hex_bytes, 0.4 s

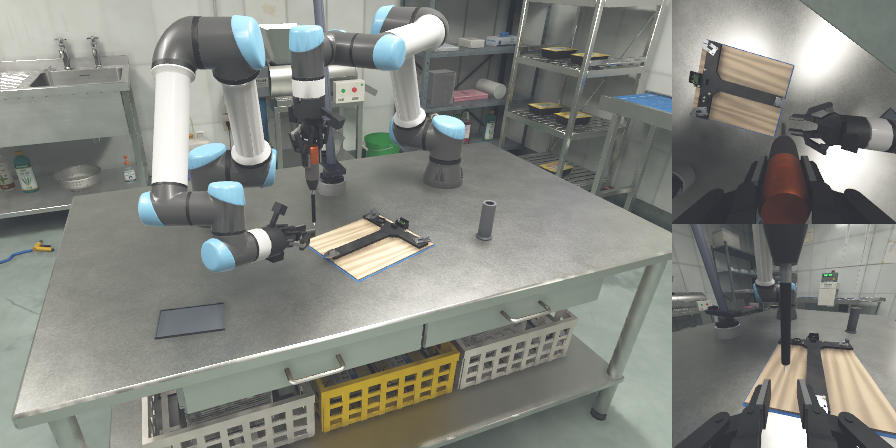R -85 608 1078, 63 21 75, 77 0 -64, 28. L -60 408 1107, 2 100 -1, -59 0 -81, 35. Camera 700, 0 48 88, 100 0 0

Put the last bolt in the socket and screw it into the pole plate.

8A781C49D80F7F87F714895C7827FB7D27ECCA4FF2
